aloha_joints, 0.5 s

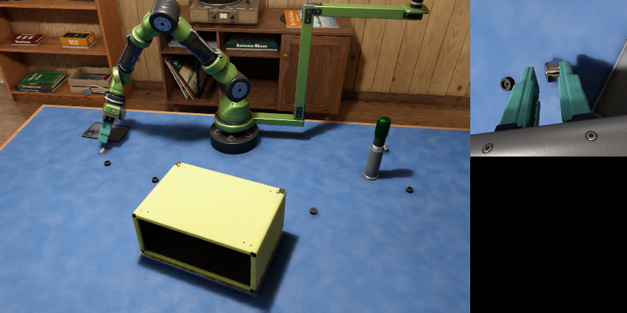R joints 55 34 -39 119 69 53 80, 104 -428 51, 43 -31 -85, -86 -42 -29, 24. Camera 1140 166 814, -78 -11 -61, -13 99 -1
[0.966, 0.590, -0.688, 2.074, 1.198, 0.920, 1.400, 0.26]

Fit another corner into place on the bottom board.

[0.918, 0.693, -0.714, 2.059, 1.334, 0.937, 1.350, 0.26]
